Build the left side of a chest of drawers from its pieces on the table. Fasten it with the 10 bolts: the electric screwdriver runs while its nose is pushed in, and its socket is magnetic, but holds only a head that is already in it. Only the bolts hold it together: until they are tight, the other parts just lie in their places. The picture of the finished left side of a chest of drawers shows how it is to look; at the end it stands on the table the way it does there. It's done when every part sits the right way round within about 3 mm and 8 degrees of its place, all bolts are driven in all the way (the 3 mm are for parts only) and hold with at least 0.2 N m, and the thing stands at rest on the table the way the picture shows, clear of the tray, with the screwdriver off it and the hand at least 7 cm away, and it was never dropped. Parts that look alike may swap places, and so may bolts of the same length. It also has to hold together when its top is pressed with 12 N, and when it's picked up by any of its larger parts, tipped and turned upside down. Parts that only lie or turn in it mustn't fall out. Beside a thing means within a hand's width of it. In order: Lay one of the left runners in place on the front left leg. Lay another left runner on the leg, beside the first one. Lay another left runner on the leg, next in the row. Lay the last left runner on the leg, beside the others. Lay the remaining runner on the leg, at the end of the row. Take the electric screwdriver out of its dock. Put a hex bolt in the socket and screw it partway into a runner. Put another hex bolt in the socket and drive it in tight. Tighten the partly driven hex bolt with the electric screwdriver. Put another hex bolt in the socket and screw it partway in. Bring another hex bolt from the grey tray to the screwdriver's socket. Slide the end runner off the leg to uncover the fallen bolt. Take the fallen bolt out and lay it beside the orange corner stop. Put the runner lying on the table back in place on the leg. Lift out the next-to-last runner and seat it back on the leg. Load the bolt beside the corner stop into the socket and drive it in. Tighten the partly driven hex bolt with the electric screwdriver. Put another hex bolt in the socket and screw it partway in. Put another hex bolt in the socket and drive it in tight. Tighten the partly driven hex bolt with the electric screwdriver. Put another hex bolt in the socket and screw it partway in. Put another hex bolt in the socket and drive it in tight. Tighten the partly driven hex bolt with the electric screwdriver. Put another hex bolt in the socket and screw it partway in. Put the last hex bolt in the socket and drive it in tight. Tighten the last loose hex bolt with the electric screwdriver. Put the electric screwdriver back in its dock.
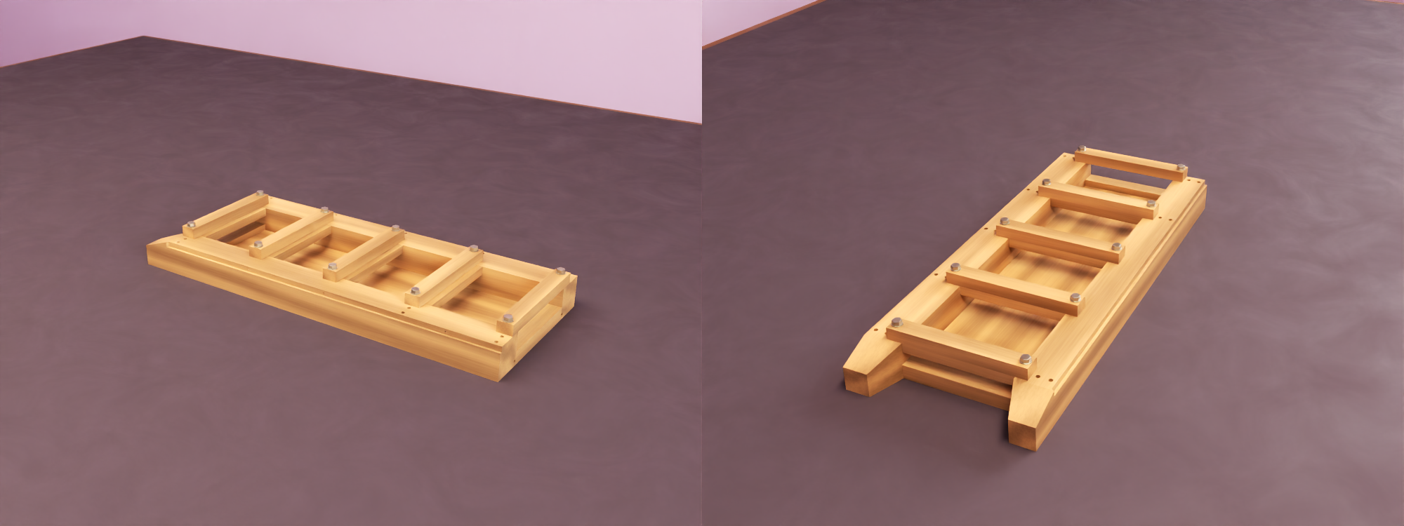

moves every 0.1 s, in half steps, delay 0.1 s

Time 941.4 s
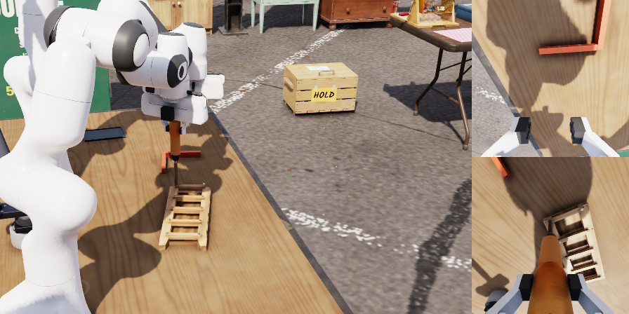C525 R457679670501600501592500461034e428582563 L466692748500600499400500497041e379572711

hold
hold
hold
R500512500
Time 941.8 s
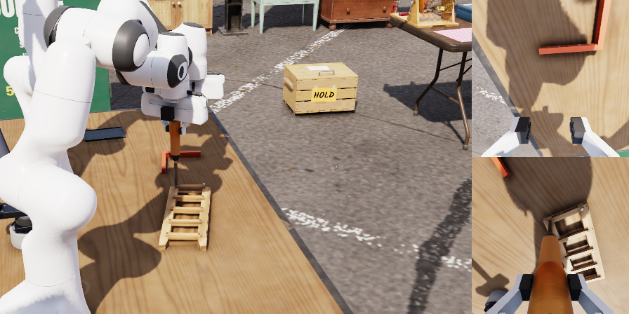C525 R457679670501600501592500461034e428582563 L466692748500600499400500497041e379572711

hold
hold
hold
hold
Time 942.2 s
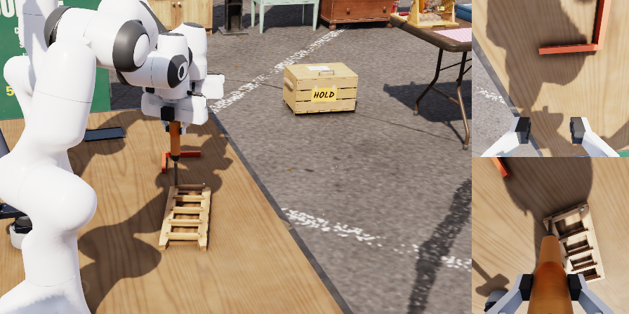C525 R457679670501600501592500461034e428582563 L466692748500600499400500497041e379572711

hold
R498510498
hold
hold
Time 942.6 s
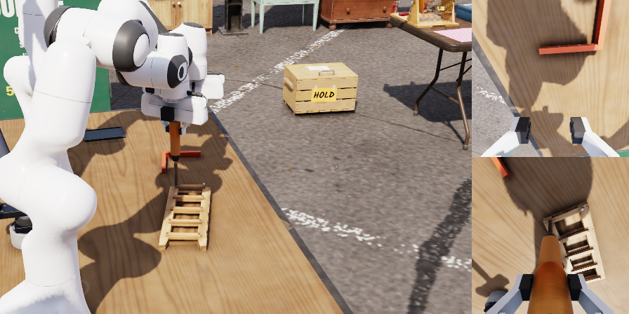C525 R457680670501600501592500461034e428582563 L466692748500600499400500497041e379572711

R500510500
hold
hold
hold
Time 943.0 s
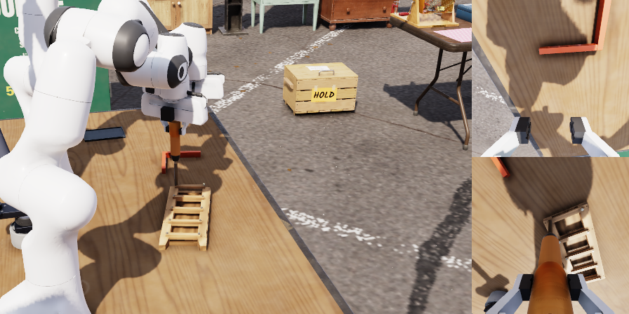C525 R457680670501600501592500461034e428582563 L466692748500600499400500497041e379572711

hold
R500512498
hold
hold
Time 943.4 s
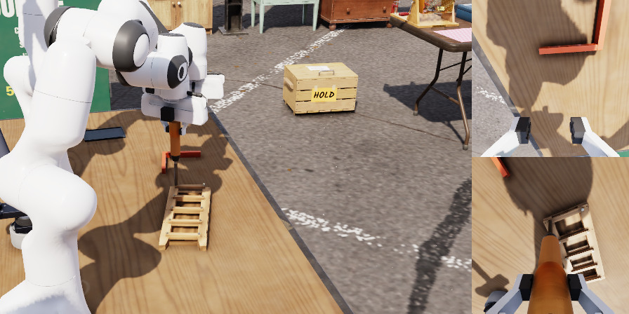C525 R457680670501600501592500461034e428582563 L466692748500600499400500497041e379572711

hold
hold
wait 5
R506504499501500504500
R518494499500500508500
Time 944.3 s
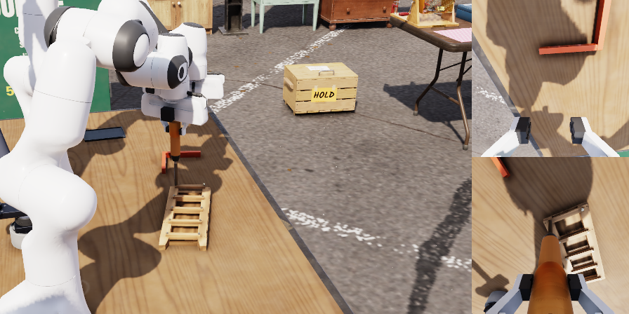C525 R457680670500600501592500461034e429582563 L466692748500600499400500497041e379572711

R537496499501500518500
R553504498501500529500
R563508500499502535500
R563512500499502535500
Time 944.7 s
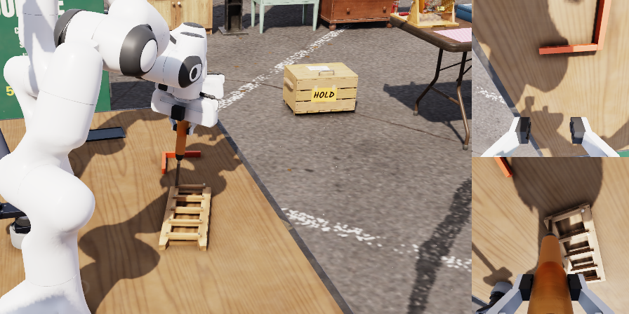C525 R466679670482598502591517462034e438587565 L466692748500600499400500497041e379572711

R557516499499502535500
R555518498501502535500
R539512497501500527500
R518502499500500512500
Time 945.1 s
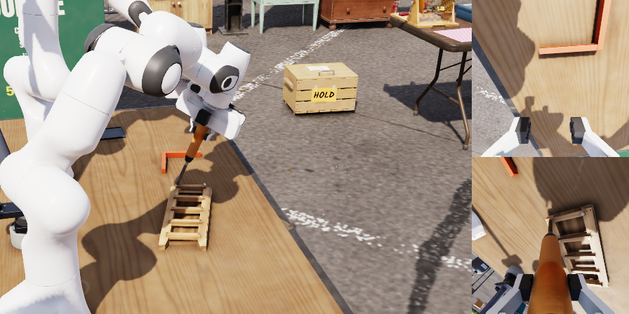C525 R478683669456590502583541461034e449597568 L466692748500600500400500497041e379572711

R504490501
R502488500
R506484499501500494500
R506476501500500488500
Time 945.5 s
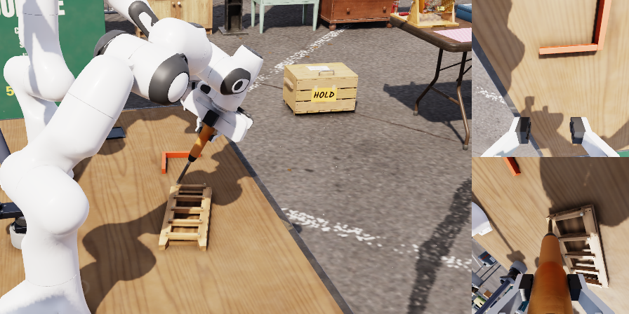C525 R479682669455589502582542461034e449597567 L466692748500600499400500497041e379572711

R504468503501500476500
R502466500501500465500
R500472500500500459500
R496482499500500457500
